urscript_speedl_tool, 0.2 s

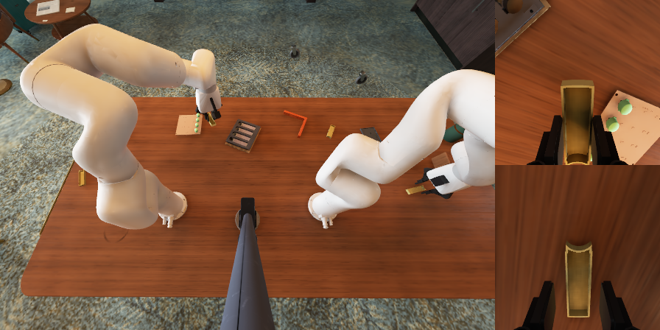R 775 735 237, 1 100 0, 23 0 -97, 38. L -178 661 565, -10 99 -10, -87 -14 -47, 22. Camera 786, 0 91 42, 100 0 0

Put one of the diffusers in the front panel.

speedl(in_tool([0.000, 0.000, 0.000, 0.00, 0.00, 0.00]), a=5) # right
rq_move(147) # right
speedl(in_tool([0.097, -0.216, -0.021, -0.05, 0.03, -1.18]), a=5) # left
rq_move(214) # left
